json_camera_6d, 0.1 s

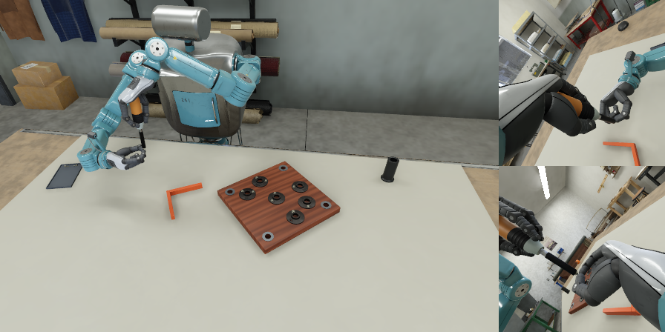R -344 -53 1028, 89 -40 20, 41 56 -72, 0, tips 19 40 106, 19 54 107, 6 45 64. L -346 -137 950, 4 84 54, 68 -42 60, 20, tips 15 -22 124, 24 -60 126, 6 -55 126. Base. Camera 1550, -3 -78 -63
{"right": {"position": [-0.344, -0.053, 1.028], "rotation": [-0.177, -0.721, -0.670, 0.410, 0.565, -0.716], "gripper": 0.000, "thumb": [0.019, 0.040, 0.106], "index": [0.019, 0.054, 0.107], "middle": [0.006, 0.045, 0.064]}, "left": {"position": [-0.346, -0.137, 0.950], "rotation": [-0.735, -0.346, 0.584, 0.677, -0.421, 0.603], "gripper": 0.020, "thumb": [0.015, -0.022, 0.124], "index": [0.024, -0.060, 0.126], "middle": [0.006, -0.055, 0.126]}, "base": [0.000, 0.000, 0.000]}

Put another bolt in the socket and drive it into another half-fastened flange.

{"right": {"position": [-0.344, -0.053, 1.028], "rotation": [-0.177, -0.721, -0.670, 0.410, 0.565, -0.716], "gripper": 0.000, "thumb": [0.019, 0.043, 0.104], "index": [0.020, 0.052, 0.106], "middle": [0.006, 0.045, 0.064]}, "left": {"position": [-0.346, -0.137, 0.949], "rotation": [-0.734, -0.347, 0.583, 0.678, -0.422, 0.603], "gripper": 0.005, "thumb": [0.016, -0.035, 0.122], "index": [0.022, -0.050, 0.123], "middle": [0.006, -0.054, 0.125]}, "base": [0.000, 0.000, 0.000]}
